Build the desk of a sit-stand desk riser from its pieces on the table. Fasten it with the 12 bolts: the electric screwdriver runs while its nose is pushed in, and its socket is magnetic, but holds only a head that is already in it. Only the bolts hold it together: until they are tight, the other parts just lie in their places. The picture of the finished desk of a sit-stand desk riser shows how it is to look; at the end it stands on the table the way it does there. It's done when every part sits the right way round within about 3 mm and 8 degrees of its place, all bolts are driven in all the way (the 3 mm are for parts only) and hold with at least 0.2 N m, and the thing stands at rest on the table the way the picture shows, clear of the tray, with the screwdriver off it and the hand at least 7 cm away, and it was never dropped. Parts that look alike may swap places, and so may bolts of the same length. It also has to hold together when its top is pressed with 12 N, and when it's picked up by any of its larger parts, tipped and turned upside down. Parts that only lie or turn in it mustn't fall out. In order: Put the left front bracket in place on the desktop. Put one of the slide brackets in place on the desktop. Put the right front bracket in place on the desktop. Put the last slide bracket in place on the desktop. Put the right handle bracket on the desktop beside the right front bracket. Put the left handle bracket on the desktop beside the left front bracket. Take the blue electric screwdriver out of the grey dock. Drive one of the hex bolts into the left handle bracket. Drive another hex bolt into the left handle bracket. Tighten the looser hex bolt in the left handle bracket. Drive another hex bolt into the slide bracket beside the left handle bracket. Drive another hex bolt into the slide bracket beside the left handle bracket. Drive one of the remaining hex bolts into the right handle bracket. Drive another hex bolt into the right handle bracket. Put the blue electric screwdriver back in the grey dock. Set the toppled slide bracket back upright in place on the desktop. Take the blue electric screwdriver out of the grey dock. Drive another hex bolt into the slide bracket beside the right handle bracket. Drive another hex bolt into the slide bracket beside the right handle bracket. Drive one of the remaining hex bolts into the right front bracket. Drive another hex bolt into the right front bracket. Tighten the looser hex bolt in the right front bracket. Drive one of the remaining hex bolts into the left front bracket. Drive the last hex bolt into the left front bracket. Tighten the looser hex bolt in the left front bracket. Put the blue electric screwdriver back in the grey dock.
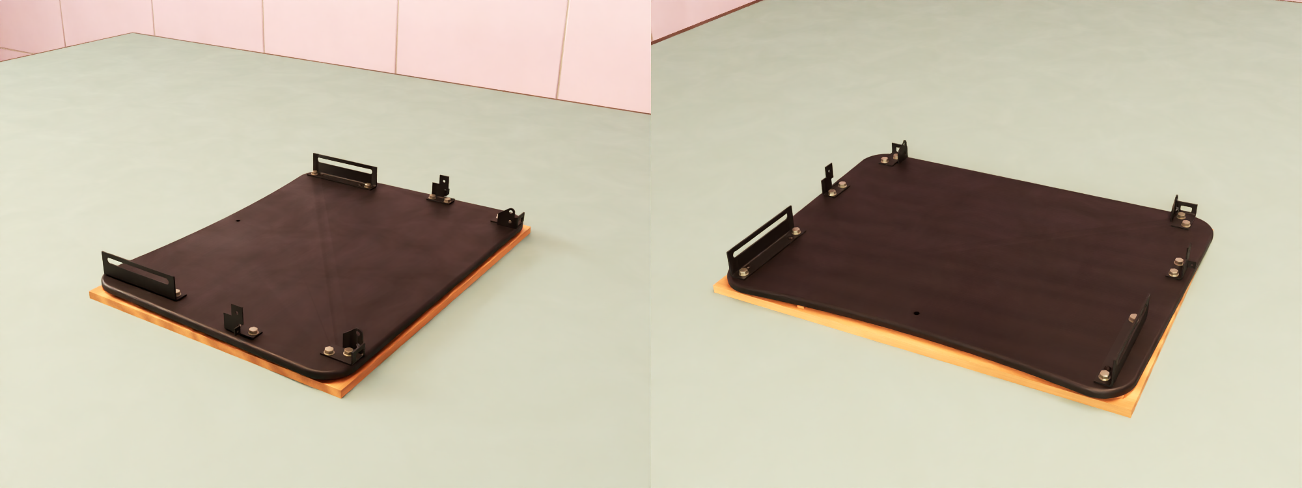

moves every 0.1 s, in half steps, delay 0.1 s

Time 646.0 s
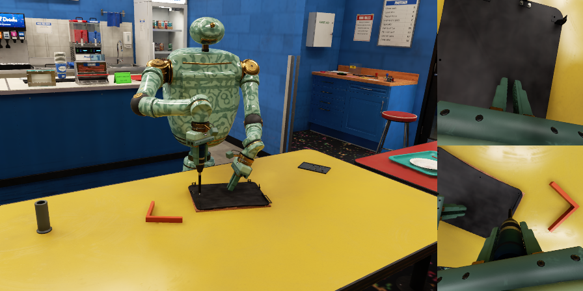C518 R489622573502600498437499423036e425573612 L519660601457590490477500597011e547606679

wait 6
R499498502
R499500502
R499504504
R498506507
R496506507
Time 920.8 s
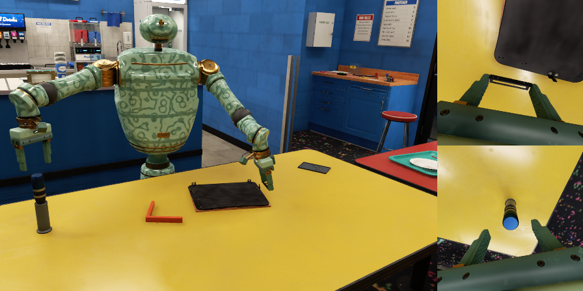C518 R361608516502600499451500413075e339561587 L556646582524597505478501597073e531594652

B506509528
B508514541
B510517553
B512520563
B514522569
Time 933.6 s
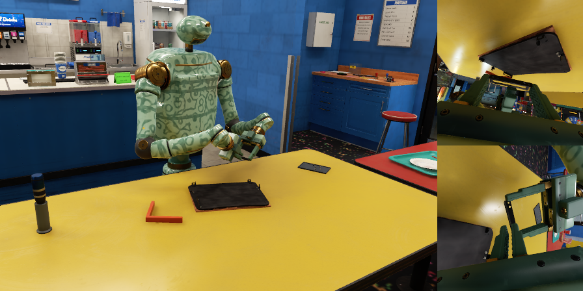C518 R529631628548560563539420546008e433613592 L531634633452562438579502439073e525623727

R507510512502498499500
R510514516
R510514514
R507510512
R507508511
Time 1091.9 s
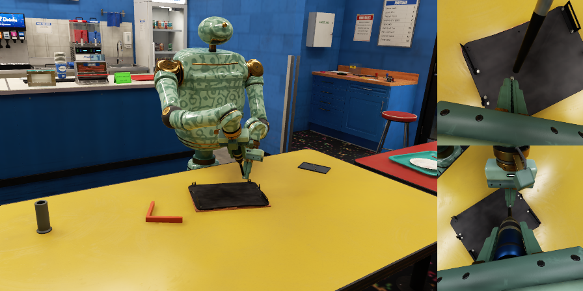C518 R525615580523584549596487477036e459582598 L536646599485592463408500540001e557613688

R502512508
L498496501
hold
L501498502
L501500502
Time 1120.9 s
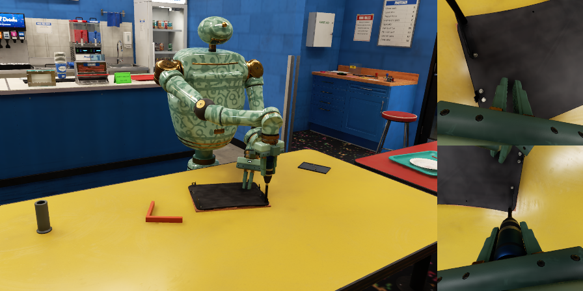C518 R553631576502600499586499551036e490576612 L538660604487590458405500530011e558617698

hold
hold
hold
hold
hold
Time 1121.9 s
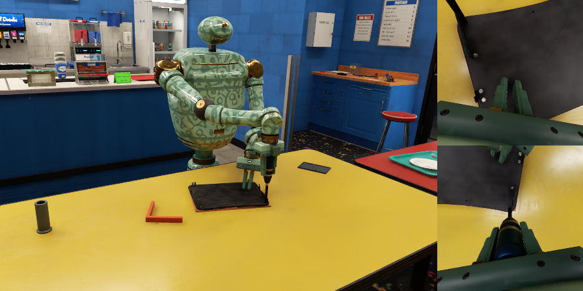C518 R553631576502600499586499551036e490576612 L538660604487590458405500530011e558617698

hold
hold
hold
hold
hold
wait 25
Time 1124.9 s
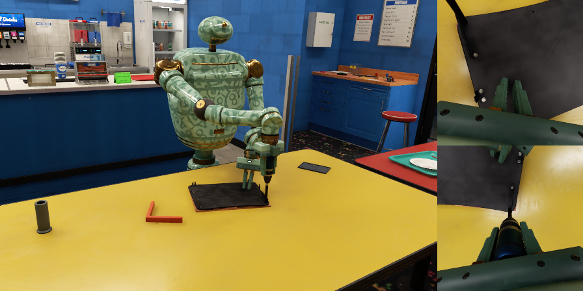C518 R553631576502600499586499551036e490576612 L538660604487590458405500530011e558617698

hold
hold
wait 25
Le518494497
Le543486491
Le556478485
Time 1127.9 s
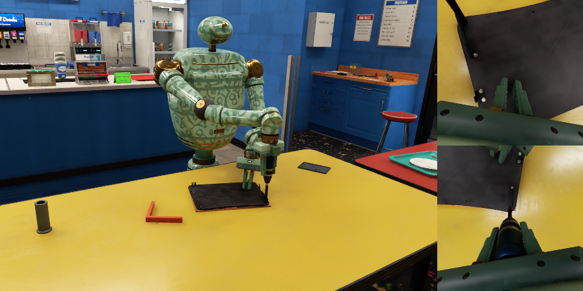C518 R553631576502600499586499551036e490576612 L538660604487590458405500530011e560617697

Le557474483
Le555470481
Le541474483
hold
hold
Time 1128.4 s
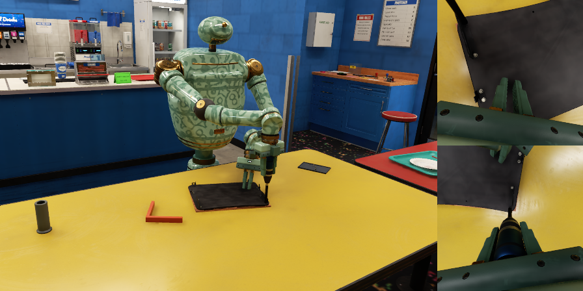C518 R553631576502600499586499551036e490576612 L538660604487590458405500530011e574610693

hold
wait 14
R498498501
R498484501
R496458499
R491424498
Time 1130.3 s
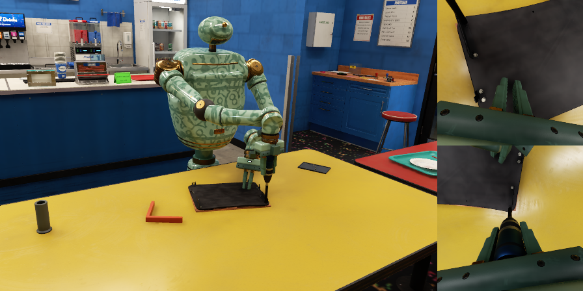C518 R553630576502600499586499551036e490577612 L538660604486590458405500530011e574610693

R492436500
hold
R500494500 L501496502
L501488502
L505474511501492504500
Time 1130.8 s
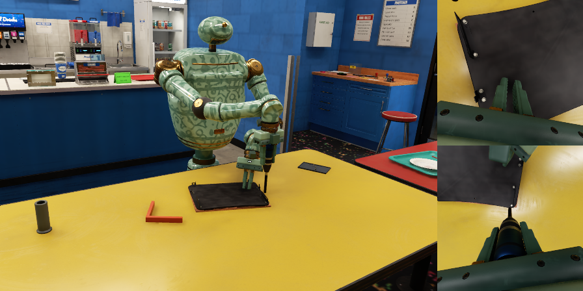C518 R552620576502600499586499550036e489574610 L538660604487590458405500530011e574610693

L513466525504482507500
R501496502 L528472549509468512500
L542480572513452517500
L548488586514442521500
L549492590516440523500
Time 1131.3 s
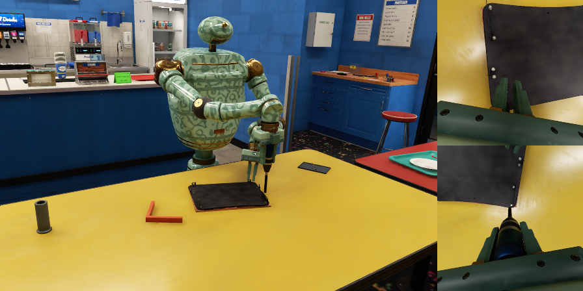C518 R552620576502600499586499551036e489574610 L544653615488591460401490506011e580612701

L552496592516438523500
L554498591516436521503
L552498587518434520500e515504579
L550498580518432520496
L548498570517432518500
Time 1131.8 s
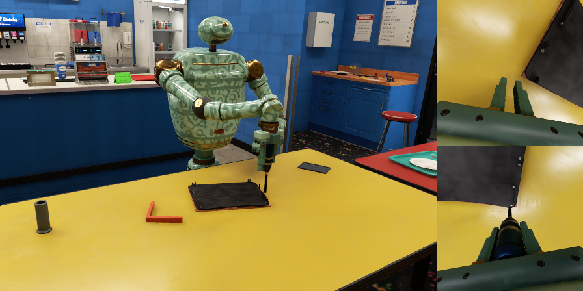C518 R552620576502600499586499551036e489574610 L558652640490594467419473447014e586614724

L547500566517432516500
L544502565515430517500e505492559
L542504565514428515500
L543504559516428514500
L549502551514430513500
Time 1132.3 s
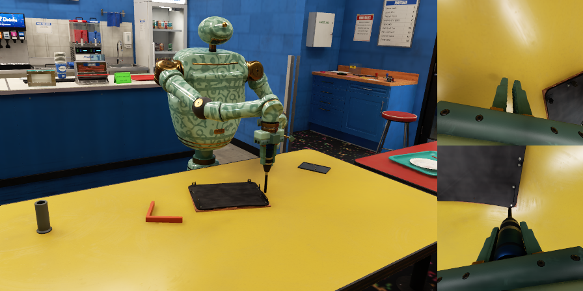C518 R552619576502600499586499551036e489574610 L570652659494597475474474407010e589611741

L555500541513428511500e509486533
L556498532513428511500
L557498528513430511500
L561498525513430509500e513488509
L564500522512428507500
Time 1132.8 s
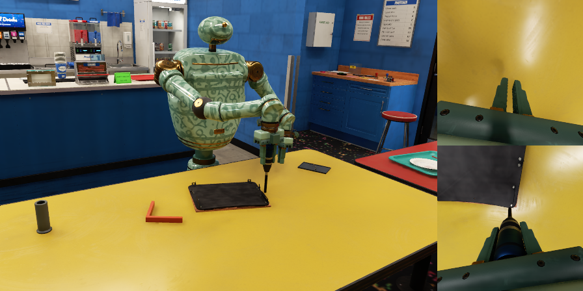C518 R552619576502600499586499551036e489574610 L584652669496599484542487410010e592607749

L566502522512428505500
L576508519512428505500e510490499
L587514516511428503500
L591518515511428501500
L592520512509428502500
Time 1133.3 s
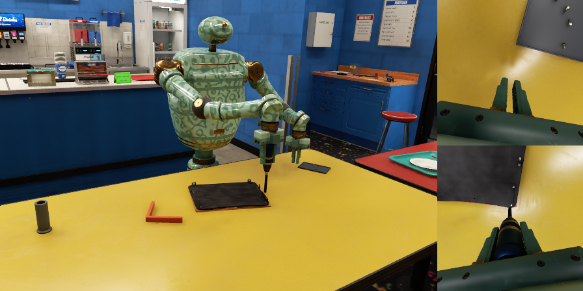C518 R552619576502600499586499550036e489574610 L604654674498600493590499457010e596604749

L592518512508430500500e508500475
L586518512508434498500
L567514509506450498500
L545508506503466497500
L523504502503482497500
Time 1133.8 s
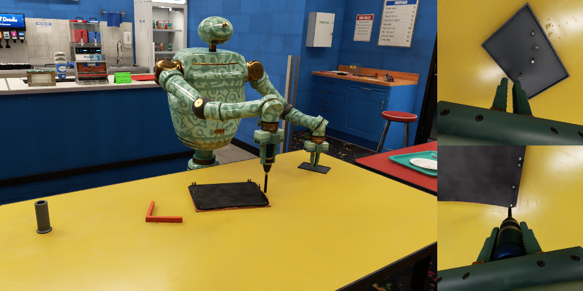C518 R552620576502600499586499551036e489574610 L627659676498600500598502518010e599603743

L506500500
L500498500
hold
hold
hold
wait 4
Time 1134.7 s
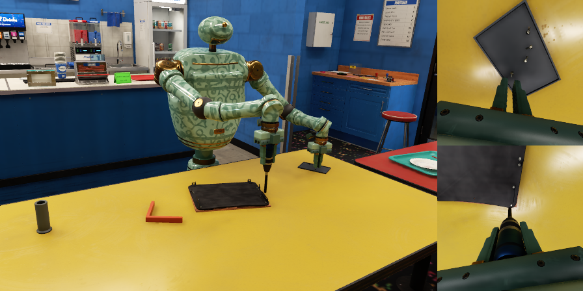C518 R552620576502600499586499551036e489574610 L630660676499600502597500525010e599603741

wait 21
L500500506498498501500
L497502511
L494502518500496500500
L494502522499494498500
L495506520
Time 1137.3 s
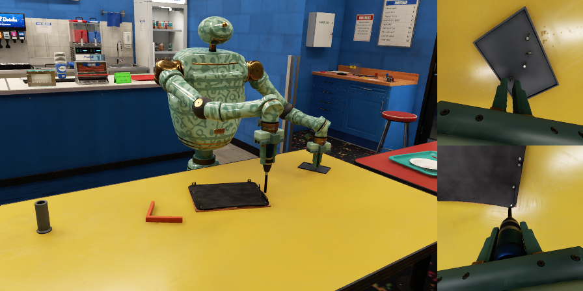C518 R552620576502600499586499551036e489574610 L630660679499600501596500528010e599603744

L496508516500498500500
L498508509
L499508502
L498510501
L500508500
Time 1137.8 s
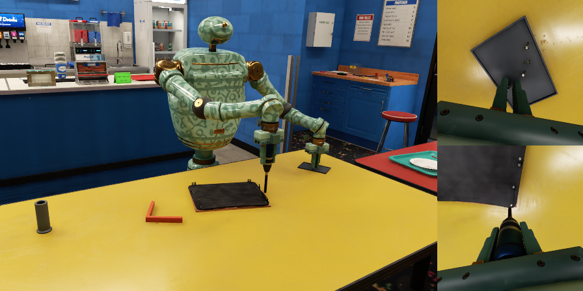C518 R552620576502600499586499551036e489574610 L629663682500600501596500529010e598603747

L501506502
hold
hold
L498500501500500500496
hold
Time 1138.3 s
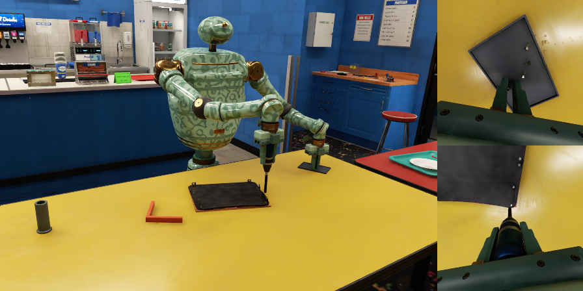C518 R552620576502600499586499551036e489574610 L629664682500600501596500529010e597603747

hold
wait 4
L503498503
L505498505
L508496508
L509496510
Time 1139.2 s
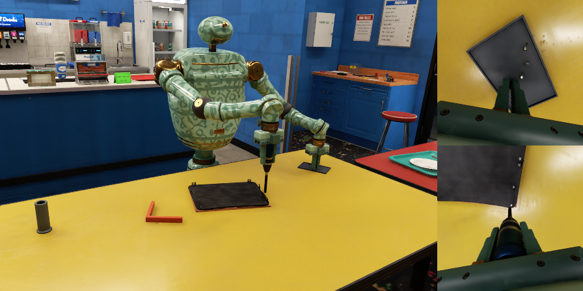C518 R552620576502600499586499551036e489574610 L630664682499600501596500529006e597603747

L509498510
L506500507
hold
L501500502500500500505
hold
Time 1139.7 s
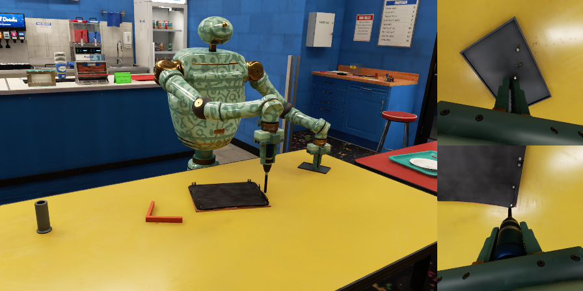C518 R552620576502600499586499551036e489574610 L632664684500600501596500529006e598602748

hold
L498498501
L498496501
L500488500498500499500
L503478495493500498500e496500509
L506480482480500495503
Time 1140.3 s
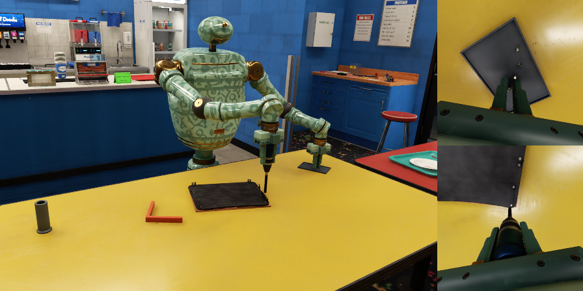C518 R552620576502600499586499551036e489574610 L632663684500600500596500529011e598602748

L507486471471500491500
L505492480480498493495
hold
L500498500498500499500
hold
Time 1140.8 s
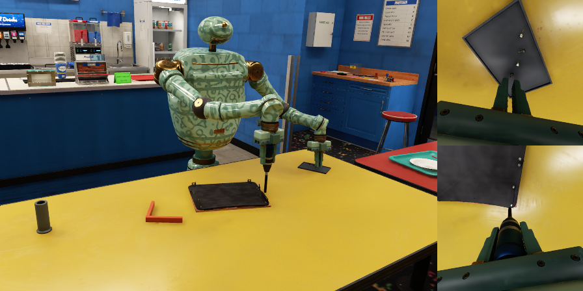C518 R552619576502600499586499551036e489574610 L633660679505599485595500530008e595603752

hold
hold
hold
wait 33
L500508500500504500500
L499518498501508502500
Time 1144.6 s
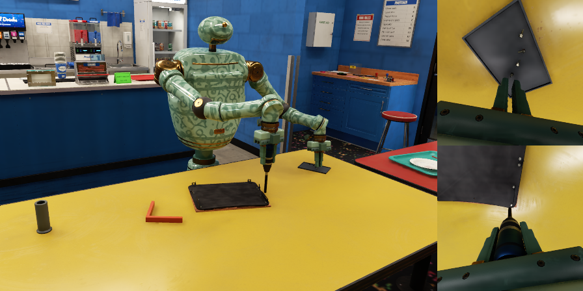C518 R552620576502600499586499551036e489574610 L633660680505599484595500530008e595603752

L499518498
L499512498500502500500
L498508501
hold
hold
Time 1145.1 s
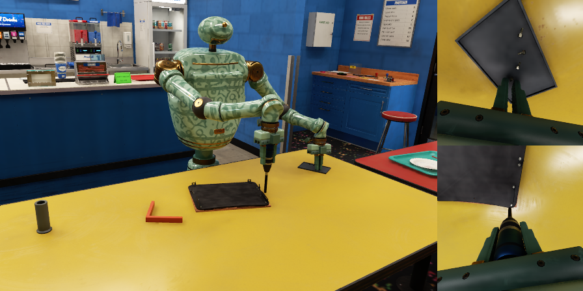C518 R552620576502600499586499551036e489574610 L633664679504599484597501526008e595605750

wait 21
L500500500500500500491
hold
hold
hold
hold
